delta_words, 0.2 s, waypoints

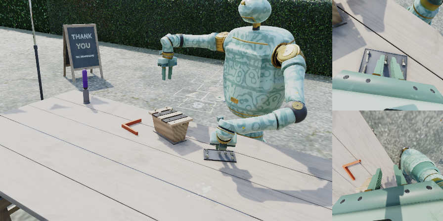R 23 456 1648, 0 100 0, 78 0 63, 34. L 281 649 1175, 8 76 65, 99 0 -12, 18. Base. Camera 692, 2 38 93, 100 -4 0

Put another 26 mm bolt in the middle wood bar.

R right 0 L down 1 B500500500
